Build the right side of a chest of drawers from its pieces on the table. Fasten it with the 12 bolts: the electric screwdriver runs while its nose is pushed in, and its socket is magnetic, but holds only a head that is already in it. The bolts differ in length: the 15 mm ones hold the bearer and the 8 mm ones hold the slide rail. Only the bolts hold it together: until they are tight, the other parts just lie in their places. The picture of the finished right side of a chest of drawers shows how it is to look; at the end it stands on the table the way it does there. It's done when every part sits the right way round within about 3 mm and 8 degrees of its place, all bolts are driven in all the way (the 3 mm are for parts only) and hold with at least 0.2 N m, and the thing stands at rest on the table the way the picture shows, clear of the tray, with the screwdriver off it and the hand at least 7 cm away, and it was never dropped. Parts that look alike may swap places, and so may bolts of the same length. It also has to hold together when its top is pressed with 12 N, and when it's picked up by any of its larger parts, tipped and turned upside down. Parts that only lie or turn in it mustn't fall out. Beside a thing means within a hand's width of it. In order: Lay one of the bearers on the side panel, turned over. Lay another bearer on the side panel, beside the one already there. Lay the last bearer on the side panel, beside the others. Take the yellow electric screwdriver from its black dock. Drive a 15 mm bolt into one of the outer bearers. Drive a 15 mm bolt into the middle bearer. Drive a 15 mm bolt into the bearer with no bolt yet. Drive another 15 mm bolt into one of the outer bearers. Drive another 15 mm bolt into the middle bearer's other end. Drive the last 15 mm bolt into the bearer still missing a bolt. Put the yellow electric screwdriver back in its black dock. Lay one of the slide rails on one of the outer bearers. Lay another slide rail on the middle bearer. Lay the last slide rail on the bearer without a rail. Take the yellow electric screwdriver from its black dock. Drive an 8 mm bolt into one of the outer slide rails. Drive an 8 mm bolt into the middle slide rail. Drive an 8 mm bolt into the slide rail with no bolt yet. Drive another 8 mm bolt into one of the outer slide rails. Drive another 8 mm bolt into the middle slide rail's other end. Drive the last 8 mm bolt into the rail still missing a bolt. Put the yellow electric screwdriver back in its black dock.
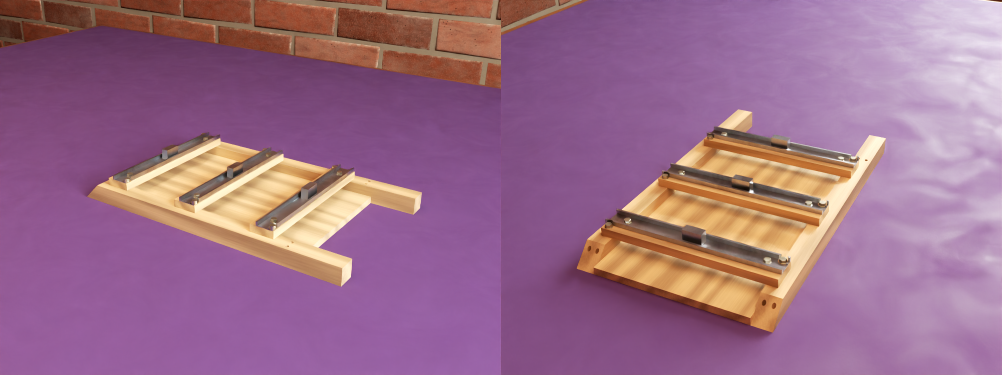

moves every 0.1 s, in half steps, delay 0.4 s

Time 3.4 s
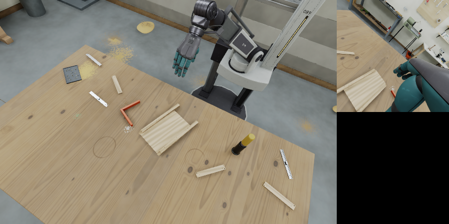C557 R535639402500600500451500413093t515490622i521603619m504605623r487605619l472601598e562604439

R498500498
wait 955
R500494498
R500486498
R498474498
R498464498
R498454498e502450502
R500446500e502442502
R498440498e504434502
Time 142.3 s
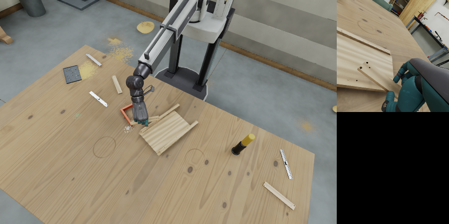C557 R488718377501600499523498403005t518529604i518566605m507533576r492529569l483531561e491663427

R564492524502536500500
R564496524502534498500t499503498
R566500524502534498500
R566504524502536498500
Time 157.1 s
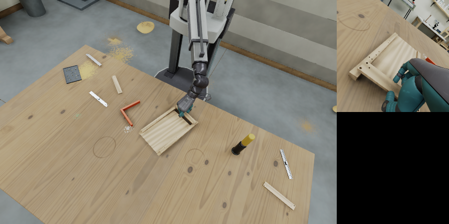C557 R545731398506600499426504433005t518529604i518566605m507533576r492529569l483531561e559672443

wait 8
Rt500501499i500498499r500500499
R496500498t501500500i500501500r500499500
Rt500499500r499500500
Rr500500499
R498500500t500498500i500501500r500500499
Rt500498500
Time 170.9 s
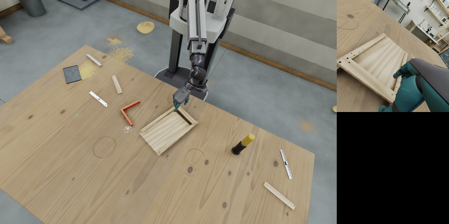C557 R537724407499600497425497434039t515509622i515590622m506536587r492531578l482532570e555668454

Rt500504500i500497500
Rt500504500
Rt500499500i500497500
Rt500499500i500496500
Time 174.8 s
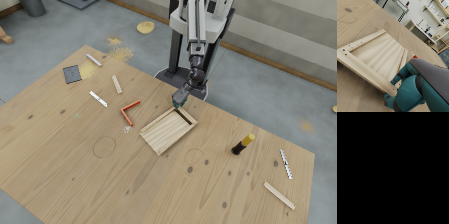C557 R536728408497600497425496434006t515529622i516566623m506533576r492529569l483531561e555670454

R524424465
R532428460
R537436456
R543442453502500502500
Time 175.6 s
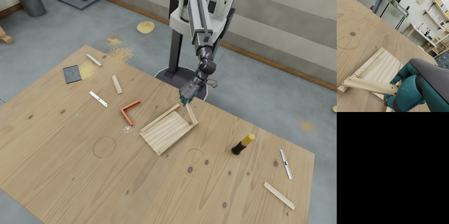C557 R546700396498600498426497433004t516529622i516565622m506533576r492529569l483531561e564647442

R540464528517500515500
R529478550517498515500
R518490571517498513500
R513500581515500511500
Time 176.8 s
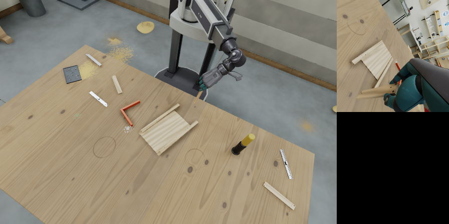C557 R566689415470591528427497432003t516530622i516564622m506533576r492529569l483531561e592642446

hold
hold
hold
Rt501504499
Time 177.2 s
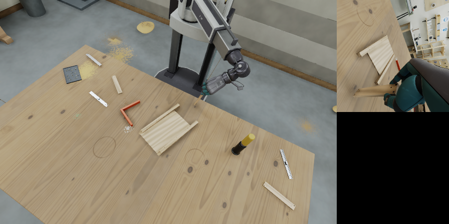C557 R569696414462585537427497431003t516530622i516564622m506533576r492529569l483531561e597649440

hold
hold
R502502496
R515508481502500502500
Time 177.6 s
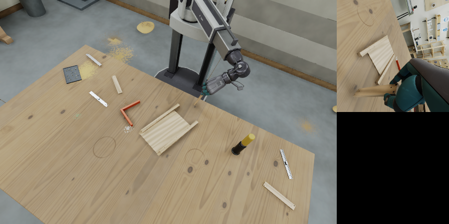C557 R569696414462585537427498431003t516530622i516564622m506533576r492529569l483531561e597649440

R528516464504500504500
R537524454
R541528449
R541530451498500498500
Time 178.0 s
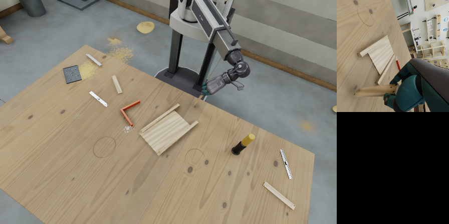C557 R570696413462585537427498431003t516530622i516564622m506533576r492529569l483531561e599650438

R541532451496500494500
R539534456489498491500
R536538462485498485500t500504499
R530544468479500481500
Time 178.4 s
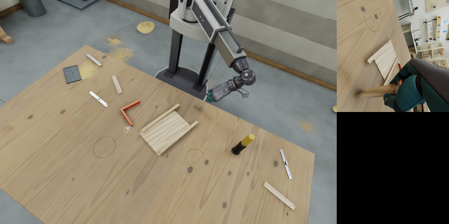C557 R578701404461584539427497431003t516530622i516564622m506533576r492529569l483531561e607655427

R526548470477500479500
R519550475474500475500
R513550481472500476500
R507548490472500476500
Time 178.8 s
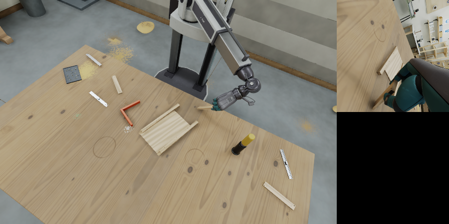C557 R587709394467589532427498431002t516531621i516564622m506533576r492529569l483531561e611660423

R504544494474500475500
R502542496477500477500
R502534498479500481500
R500520500487500489500
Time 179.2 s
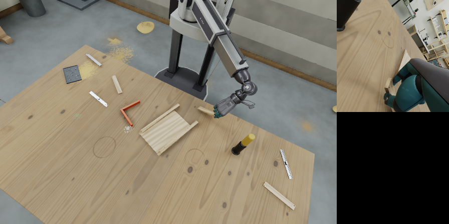C557 R592720389482597515427497432002t516531621i516563622m506533576r492529569l483531561e608667427

hold
R496500500498500498500
hold
hold
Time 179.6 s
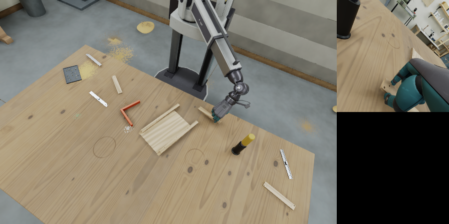C557 R593729388497600499426497433001t516532621i516563622m506533576r492529569l483531561e604673432

hold
Rt500502499
hold
hold
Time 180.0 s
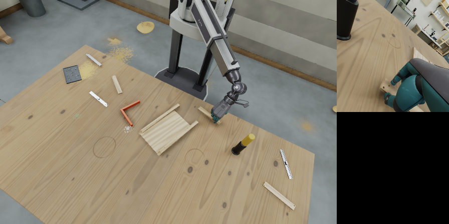C557 R593729388498600498426497433001t516532621i516563622m506533576r492529569l483531561e603673433

hold
R498504500
R498506500
R498508498
R498508498
R496508498
R496506498
R498506500
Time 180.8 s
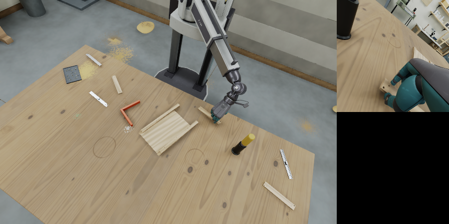C557 R593730388498600498426497433001t516531621i516563622m506533576r492529569l483531561e603674433

R500506500
R498498498
R498498498t500501500
hold
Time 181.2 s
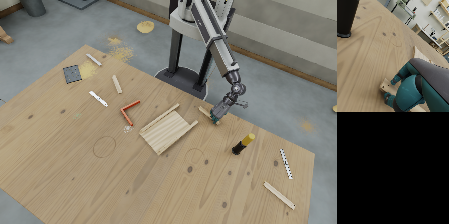C557 R593731388498600498426497433001t516532621i516563622m506533576r492529569l483531561e603675432

hold
hold
hold
hold
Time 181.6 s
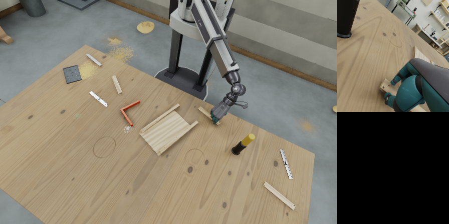C557 R593731387498600498426497433001t516532621i516563622m506533576r492529569l483531561e603675432

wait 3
R498500500i500498500
Rt500501500i500499500r500500499
Rt500499500i500501500r500500499
Rr499500500
Rt500498500i500501500r499500500
Rt500498500i500501500r500500499
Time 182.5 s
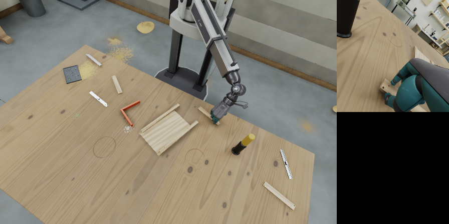C557 R593731388498600498426497433001t516532621i516563622m506533576r492529569l483531561e603675432

Rt500495500i500504500r500500499
Rt500489500i500509500m500501503r500501503l500500502
Rt499486501i499511500r500502504
Rt499486501m500501503r499502505l500500505
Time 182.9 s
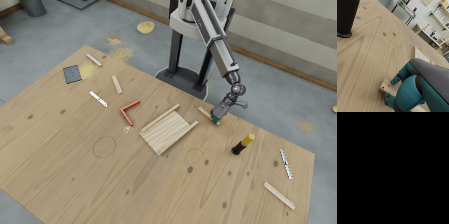C557 R593731388498600498426497433003t516530621i516565623m506533576r492529569l483531561e603675432

Rt499489501m500501503r500501503l500500505
Rm500501503r500501503l500501504
Ri500501500m500501503r500500502l500501503
Rm500501503r500500502
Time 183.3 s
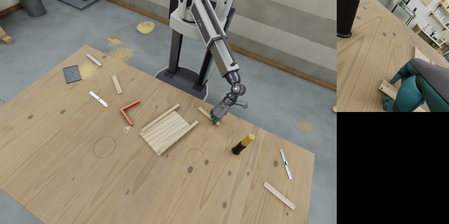C557 R593731388498600498426497433020t515519621i515575623m506534579r492531573l483531563e603675432

Rm500501503l500501502
Rt500498501m500501503r500500501l500501502
Rm500501503l500501502
Rt500499501m500501503l500501502
hold
Rt499499500
Rt499500500l500500501
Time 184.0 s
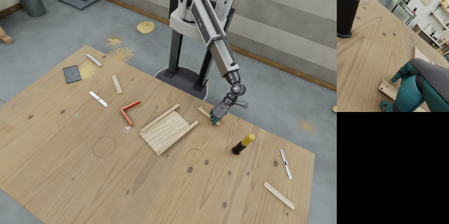C557 R593731388498600498426497433026t515515622i515577623m506535585r492531578l482532569e603675432

hold
Rt500501500
hold
Rt500502500
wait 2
Rt500503500
hold
R496500500
R492484504t500504500
R489466511
R485454513t499500500
R483454511t500499500
R488472505t500498500
